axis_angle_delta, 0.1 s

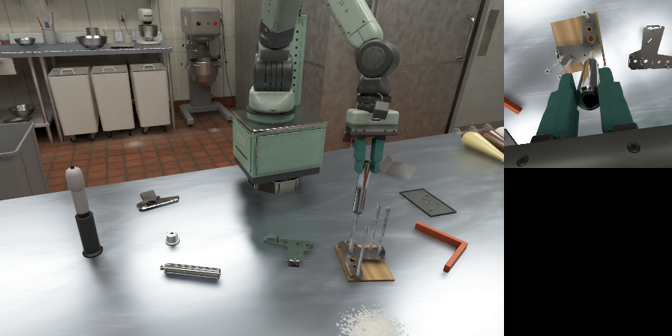R 443 6 258, 17 -6 -98, -34 -94 0, 24. Camera 975 -466 579, -84 32 -44, 35 94 1

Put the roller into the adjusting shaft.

position: 0.0 0.0 -0.4; rotation: 0.75 0.33 0.57 0.1; gripper: 1.4
